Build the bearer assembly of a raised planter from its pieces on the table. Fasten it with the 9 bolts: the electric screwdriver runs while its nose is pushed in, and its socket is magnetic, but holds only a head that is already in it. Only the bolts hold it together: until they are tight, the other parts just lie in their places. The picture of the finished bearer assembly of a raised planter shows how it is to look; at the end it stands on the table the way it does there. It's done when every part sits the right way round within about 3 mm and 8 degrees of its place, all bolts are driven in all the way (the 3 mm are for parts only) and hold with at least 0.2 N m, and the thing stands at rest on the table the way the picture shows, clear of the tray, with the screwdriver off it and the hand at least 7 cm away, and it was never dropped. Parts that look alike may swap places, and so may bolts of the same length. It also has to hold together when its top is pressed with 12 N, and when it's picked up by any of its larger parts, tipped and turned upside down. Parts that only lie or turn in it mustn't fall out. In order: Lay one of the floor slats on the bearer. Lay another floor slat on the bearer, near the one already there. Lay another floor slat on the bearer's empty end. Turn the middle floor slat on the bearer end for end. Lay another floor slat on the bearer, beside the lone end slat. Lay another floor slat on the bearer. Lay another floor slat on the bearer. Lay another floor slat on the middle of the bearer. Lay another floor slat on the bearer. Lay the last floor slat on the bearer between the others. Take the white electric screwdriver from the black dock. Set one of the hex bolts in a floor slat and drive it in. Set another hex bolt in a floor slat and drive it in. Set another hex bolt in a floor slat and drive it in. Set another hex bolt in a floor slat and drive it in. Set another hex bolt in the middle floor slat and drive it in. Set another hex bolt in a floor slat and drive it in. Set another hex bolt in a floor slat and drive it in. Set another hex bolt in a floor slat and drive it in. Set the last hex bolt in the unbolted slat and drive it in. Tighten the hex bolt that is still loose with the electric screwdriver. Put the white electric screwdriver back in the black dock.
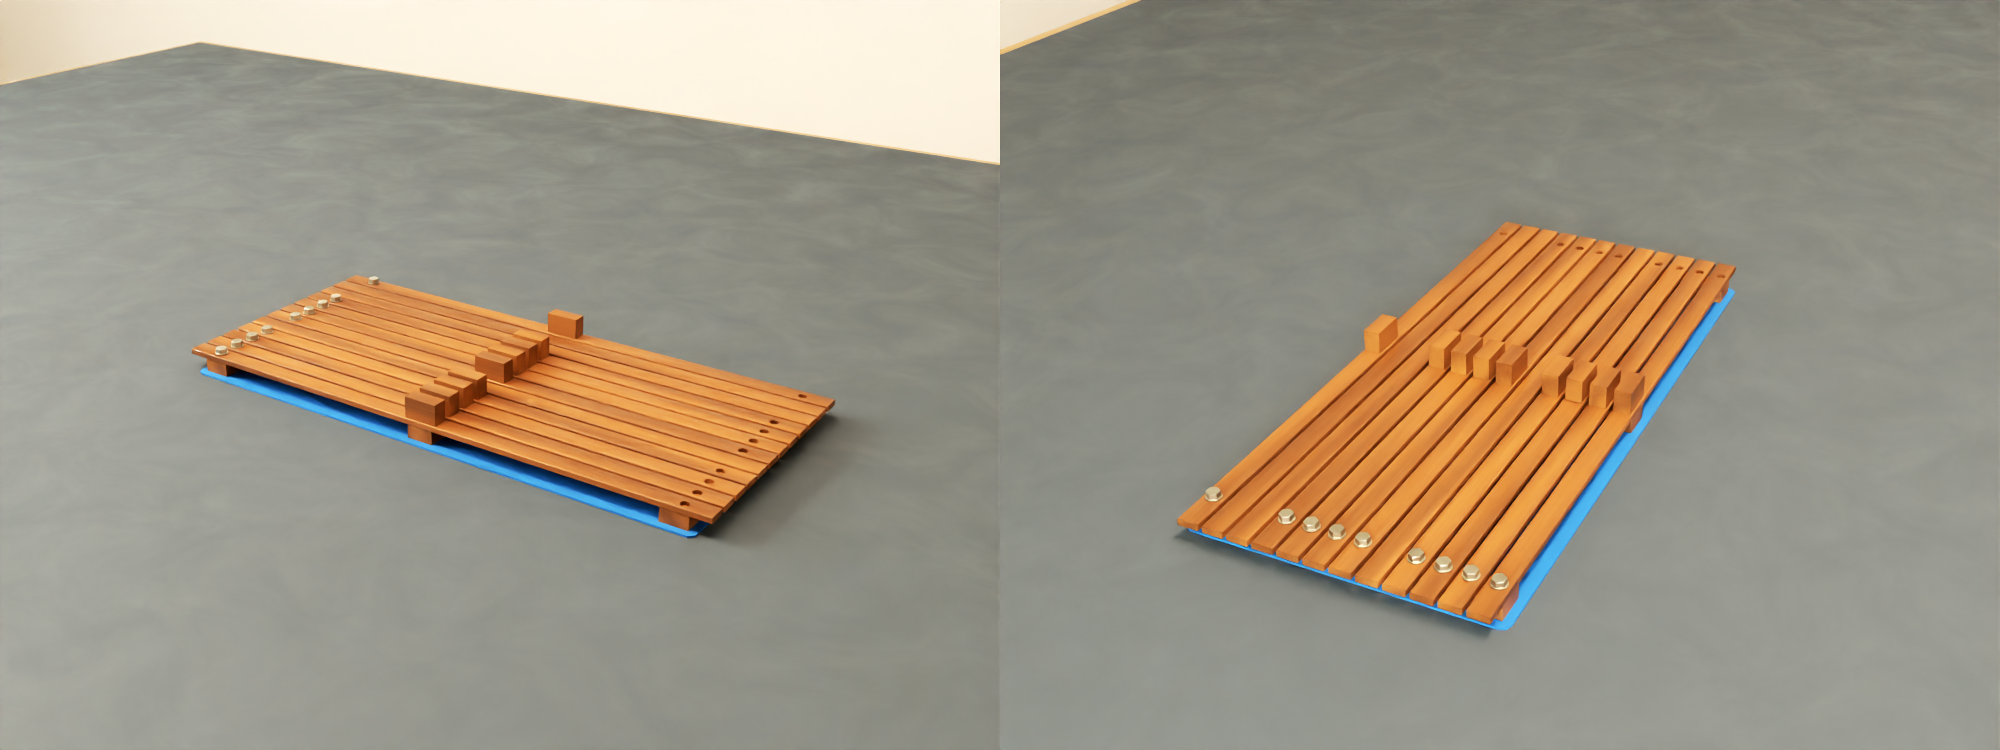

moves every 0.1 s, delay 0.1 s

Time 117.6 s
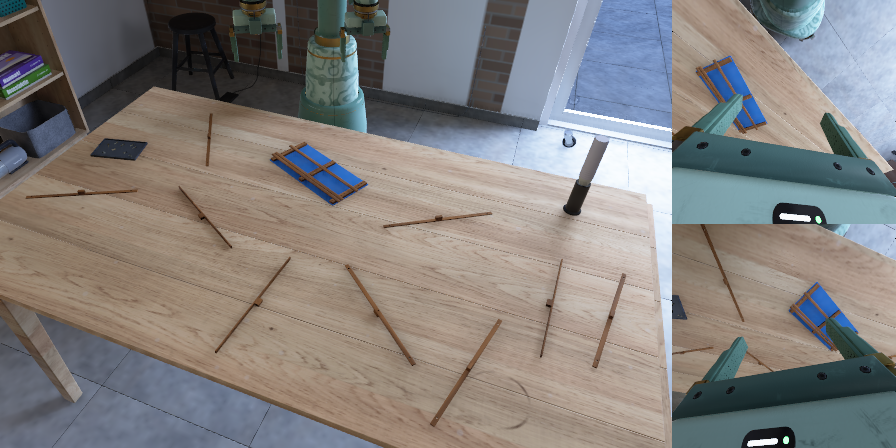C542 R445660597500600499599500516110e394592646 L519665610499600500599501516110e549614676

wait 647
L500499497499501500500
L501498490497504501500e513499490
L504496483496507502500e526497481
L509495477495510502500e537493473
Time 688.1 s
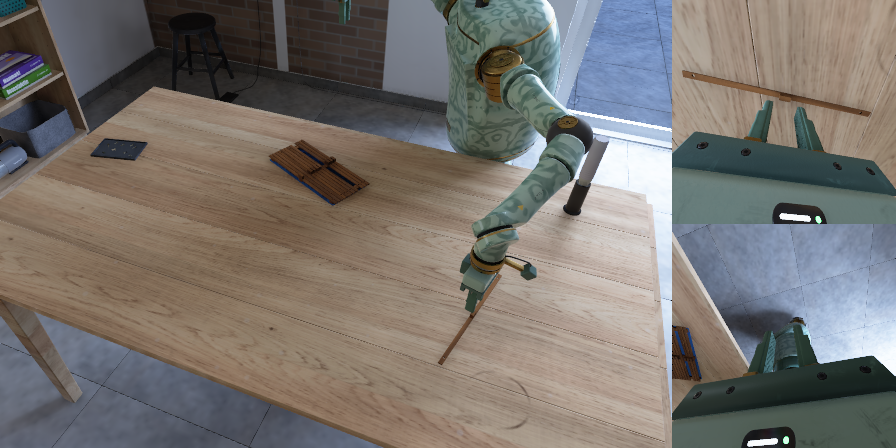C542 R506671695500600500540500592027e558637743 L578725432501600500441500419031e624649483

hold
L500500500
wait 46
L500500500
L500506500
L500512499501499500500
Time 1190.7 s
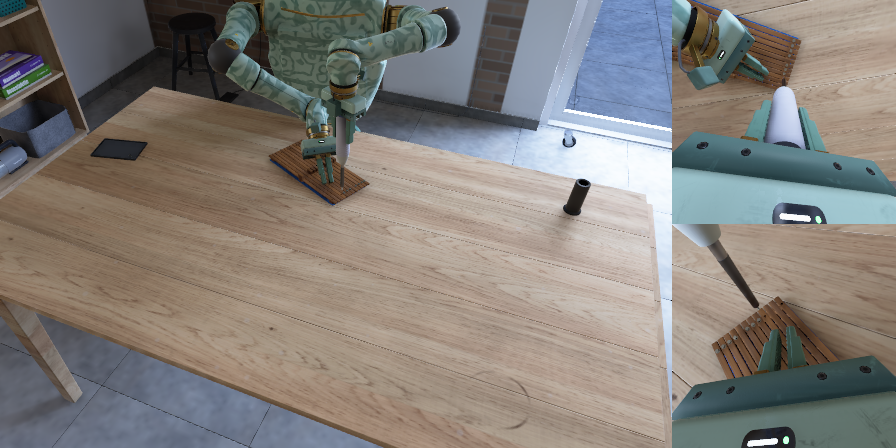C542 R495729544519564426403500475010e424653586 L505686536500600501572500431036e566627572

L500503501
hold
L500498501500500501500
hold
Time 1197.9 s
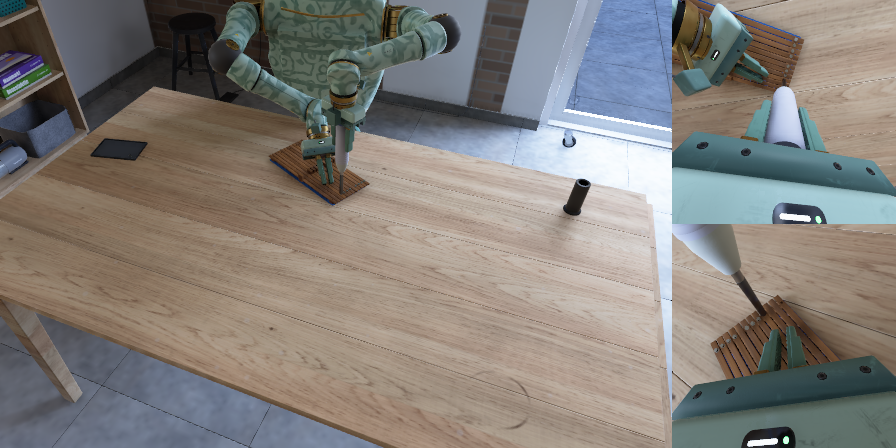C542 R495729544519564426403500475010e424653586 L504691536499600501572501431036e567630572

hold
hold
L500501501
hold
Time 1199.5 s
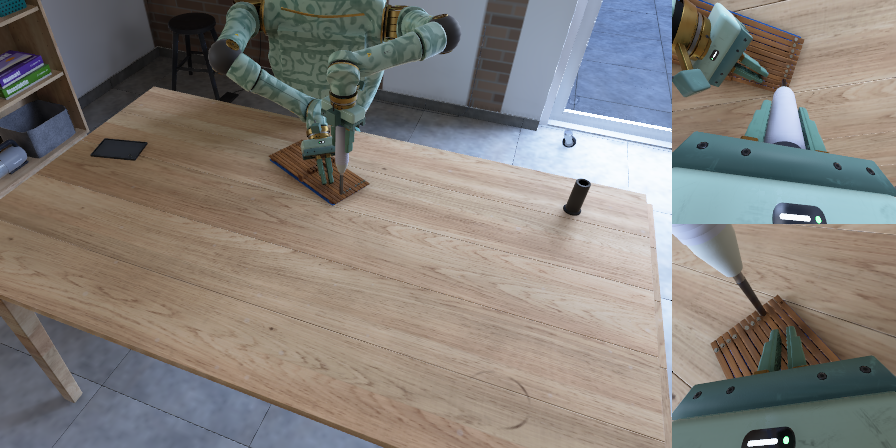C542 R495729544519564426403500475010e424653586 L504692536499600500572501431036e567630571

L501502501
L501502500501500500500
hold
L500502501
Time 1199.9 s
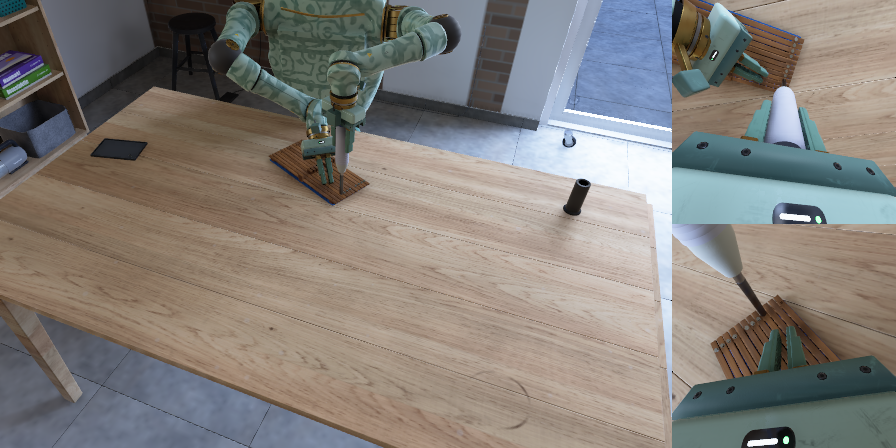C542 R495729544519564426403500475010e424653586 L504692536499600501572501431036e567630571

hold
hold
L500502501
hold
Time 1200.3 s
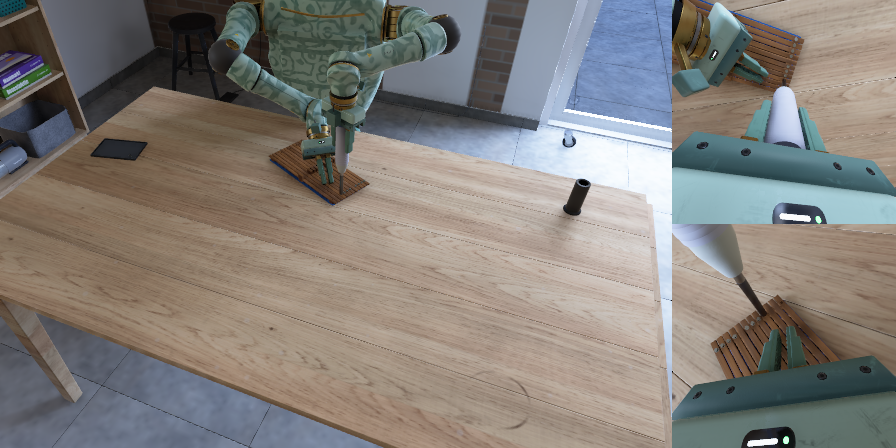C542 R495729544519564426403500475010e424653586 L504692536499600501572501431036e567630571

hold
hold
hold
L500502501
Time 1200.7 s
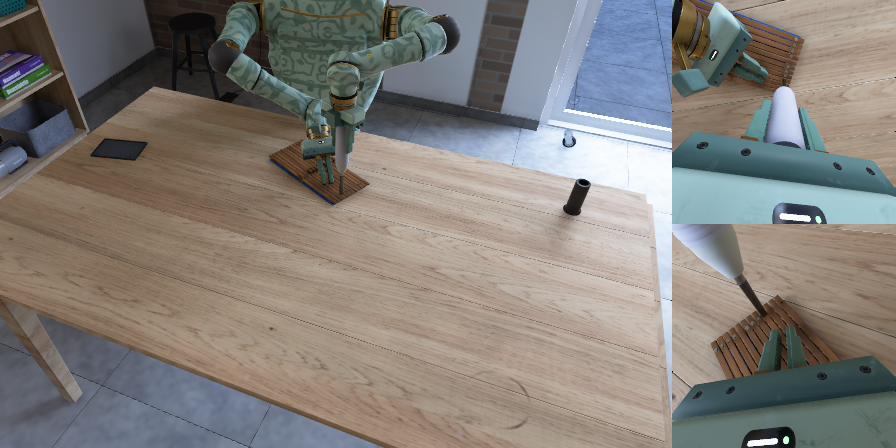C542 R495729544519564426403500475010e424653586 L504692536499600501572501431036e567630571

hold
hold
L501502501
hold
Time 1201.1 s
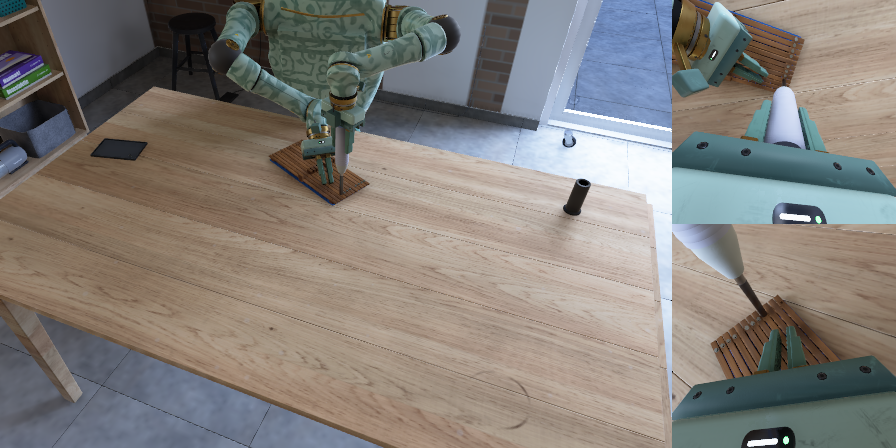C542 R495729544519564426403500475010e424653586 L504692536499600501572501431036e567630571

hold
L500502501
hold
hold
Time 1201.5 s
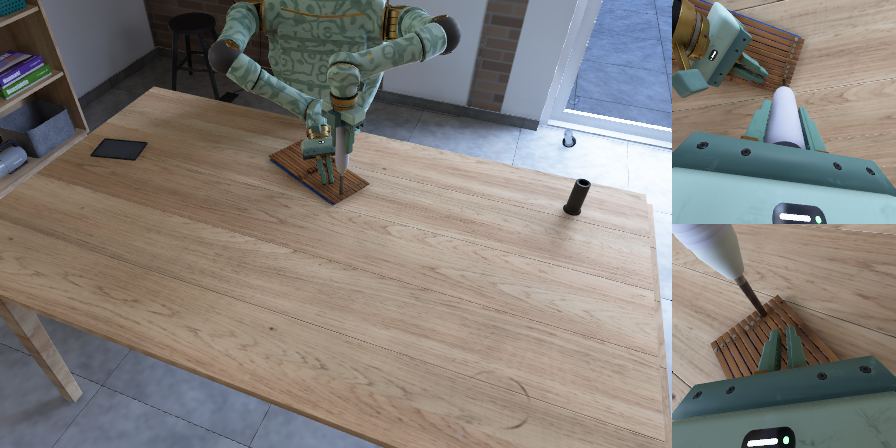C542 R495729544519564426403500475010e424653586 L504692536499600501572501431036e567631571

hold
L500502501
hold
hold
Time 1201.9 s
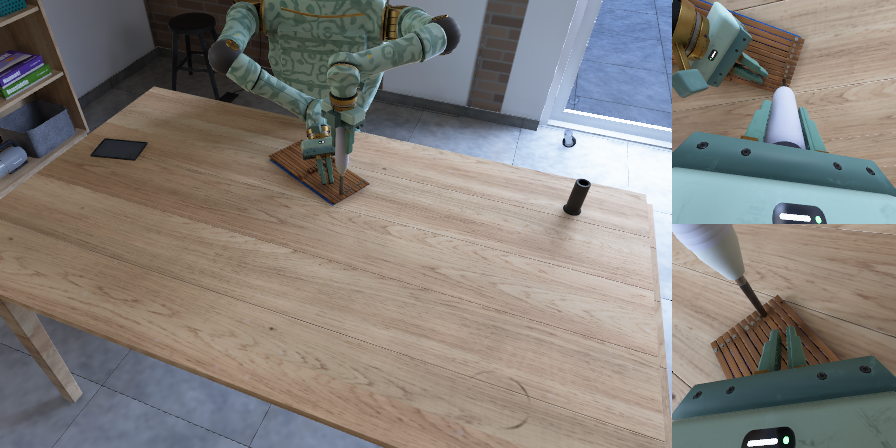C542 R495729544519564426403500475010e424653586 L504693536499600501572501431036e567631571

hold
L501502501
hold
hold
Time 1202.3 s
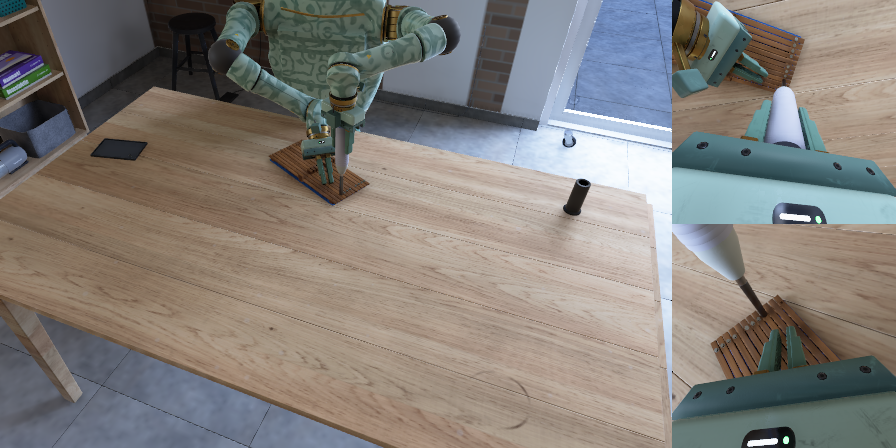C542 R495729544519564426403500475010e424653586 L504693536499600501572501431036e567631571

hold
hold
hold
hold
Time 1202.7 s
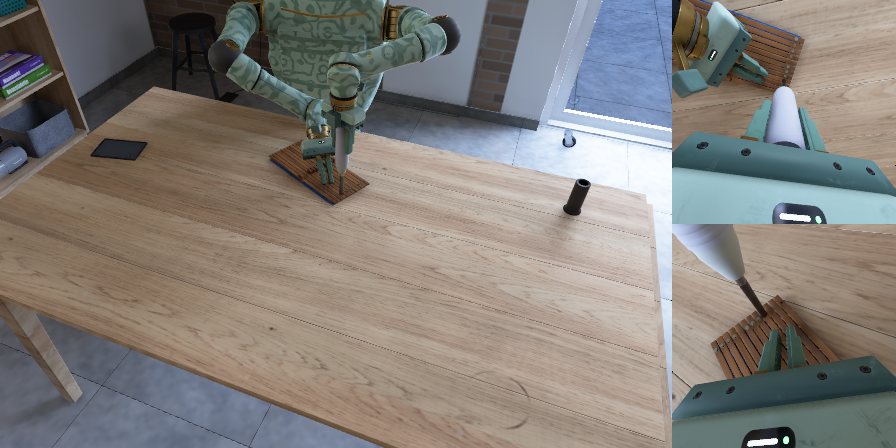C542 R495729544519564426403500475010e424653586 L504693536499600501572501431036e567631571

hold
hold
hold
hold
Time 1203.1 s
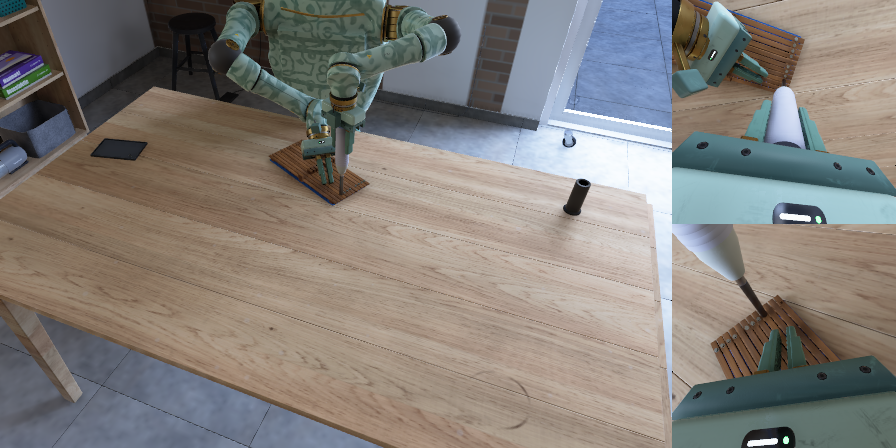C542 R495729544519564426403500475010e424653586 L504693536499600501572501431036e567631571

hold
hold
R500501500 L500501501
R500503500 L500500501
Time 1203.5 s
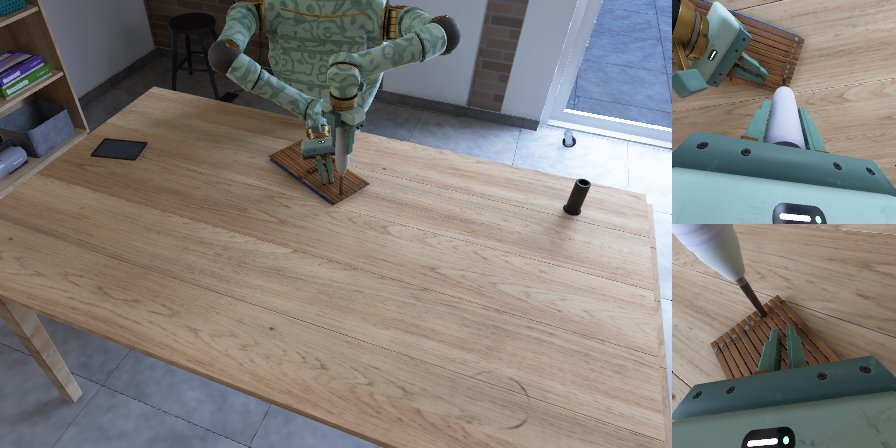C542 R495729544519564426403500475010e424653586 L504693536499600501572501431036e567631571

R500503501 L501498501
R500502501 L501498501
L501496501
L500494501
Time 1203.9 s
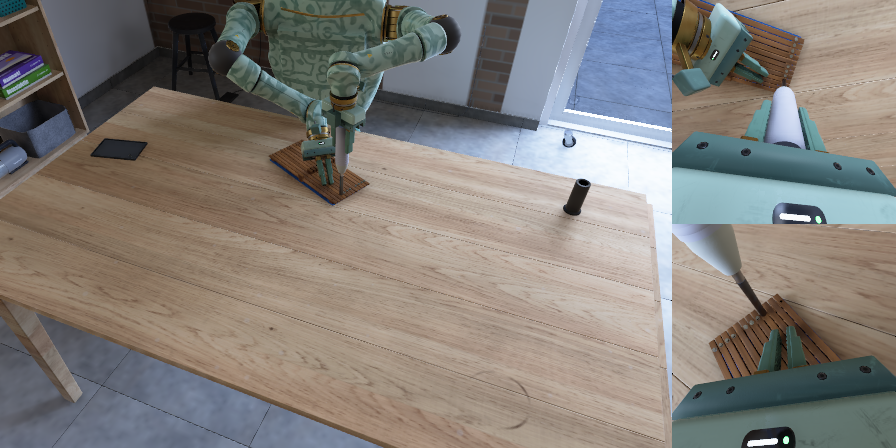C542 R495730544519564425403500474010e424654586 L504692536499600501572501431036e567630571

R500500501 L500491501
R500499501 L500487502
R500491501 L500484501
R499481501 L500479500
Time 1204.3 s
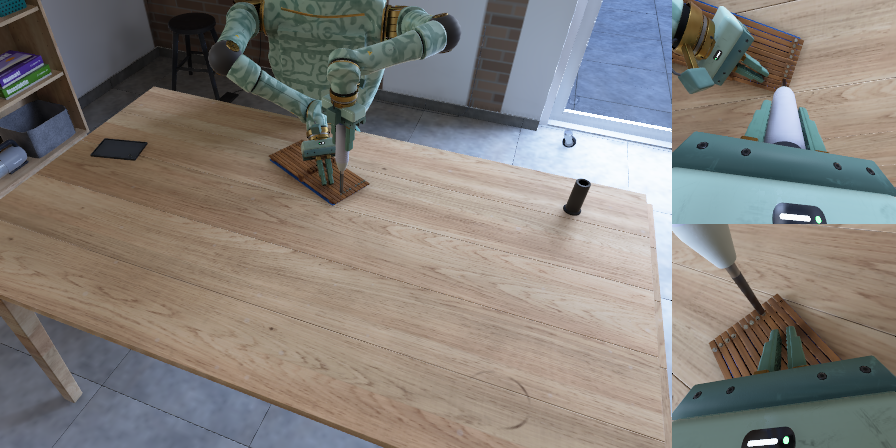C542 R495730544519564426403500475010e424653586 L504689536499600501572501431036e567628572

R491479502501504500500 L496473497
R481483505503509500500 L492470494
R472491507504514499500 L488469491
R466497507505517499500 L487471490
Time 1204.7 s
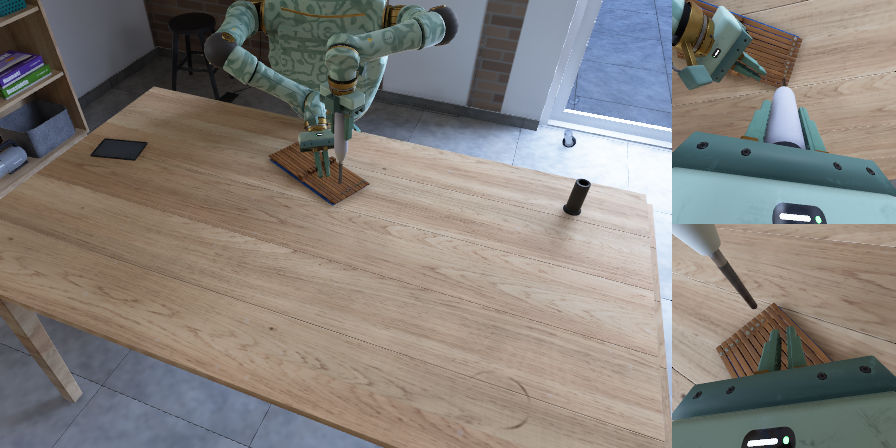C542 R489722545513566426401501483010e420647587 L502678534499600502572502431036e561623573

R463500508506518500500 L489476491
R462500509506519500500 L493482493
R463501509506519500500 L497489496
R464501509506519499500e490490504
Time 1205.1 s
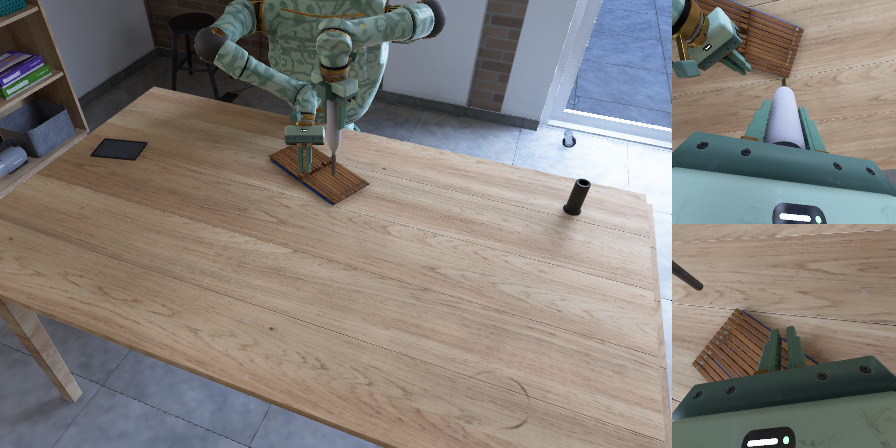C542 R473722548495572431400502509010e414644588 L498669530499600502572502431036e555621573

R463501510506519499500
R462500510505519499500
R462501510505519499500
R463501510505519498500
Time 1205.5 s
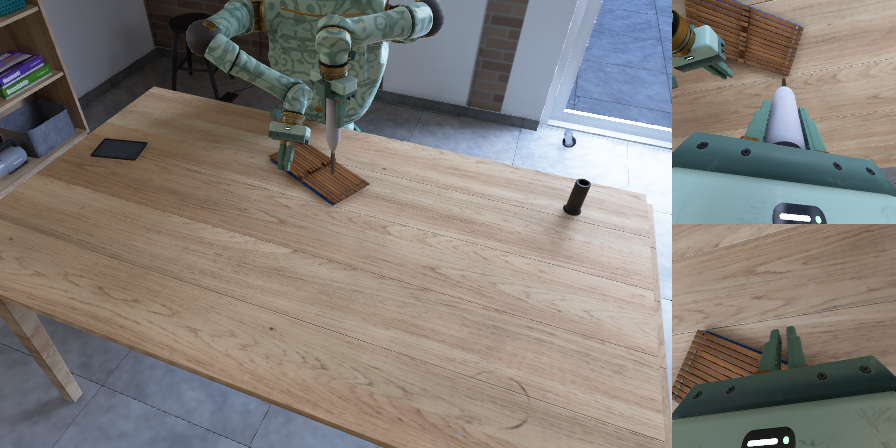C542 R458723552479577440407502536010e408640591 L498669530499600501572501431036e555620573

R464501510505518497500 L500498501
R463501510505518497500
R464501511505519497500
R465500511505519497500
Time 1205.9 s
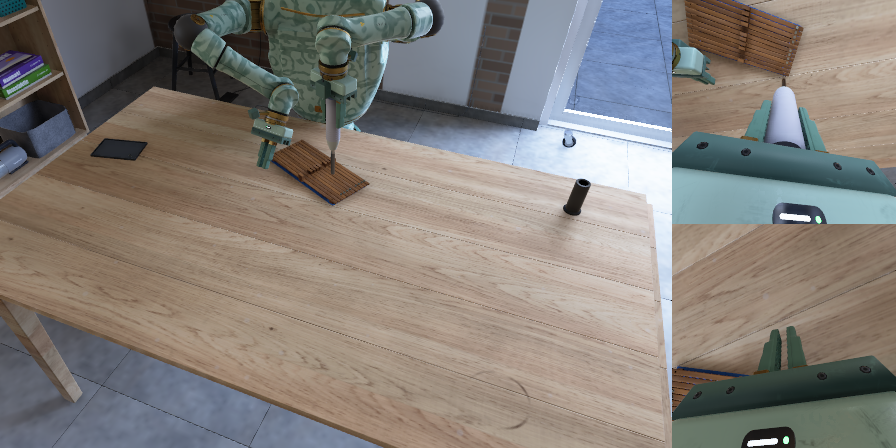C542 R442724555468583453420503559010e399638595 L498669530499600501572501431036e555620573

R465500511505518497500
R464500511504518496500
R464500511503518496500
R465500510503518496500
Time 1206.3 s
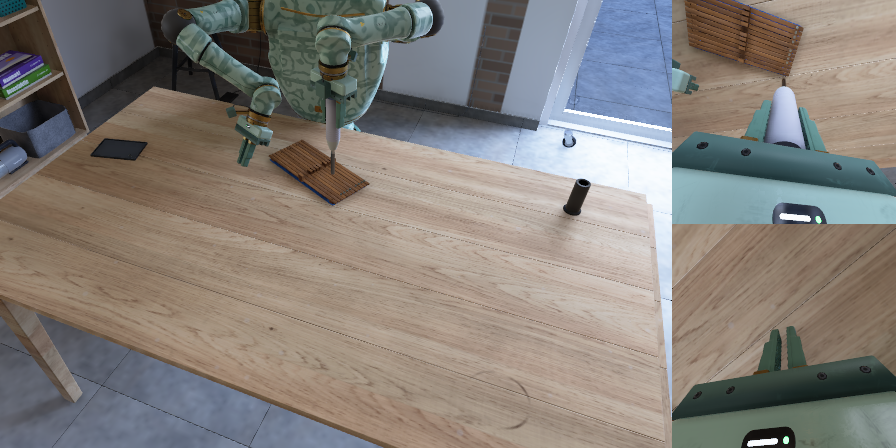C542 R427724560463587468439502579010e389637600 L498669530499600501572501431036e555620573

R467500510503518495500e475505518
R467500510503519495500e473510520
R466500510502519495500
R466500510502518495504
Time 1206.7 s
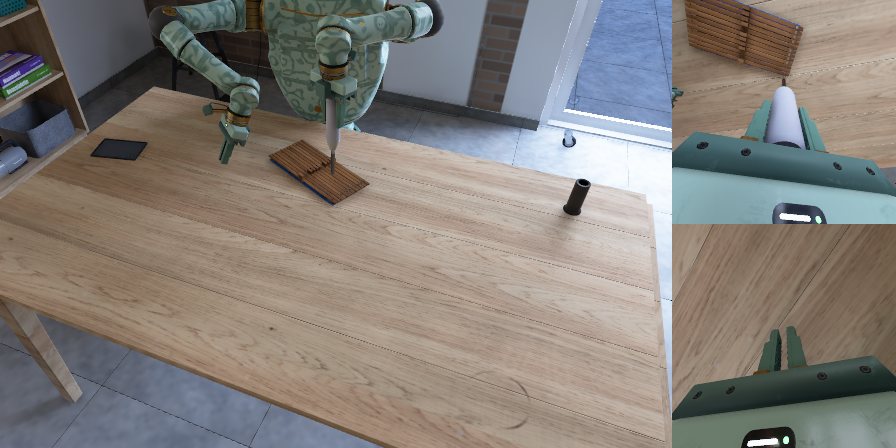C542 R410724564463592484466502594010e378639609 L498669530499600501572501431036e555620573

R467500509502518495500
R467500510501518495497e478510523
R467500510501518495500
R467500510501518495500
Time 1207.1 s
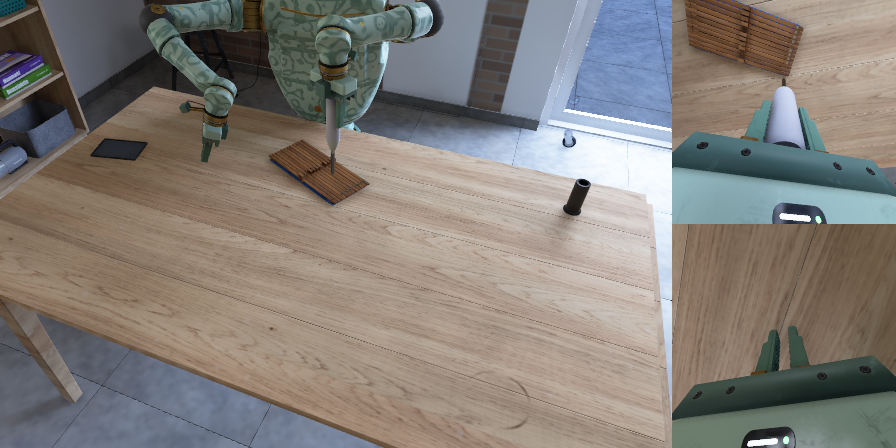C542 R397725568467594494489502599011e368643619 L498669530499600501572501431036e555621573

R468498509500518495500 L500497501499500500500
R468500511499518495500
R468500510499518495500
R468500508499518495500
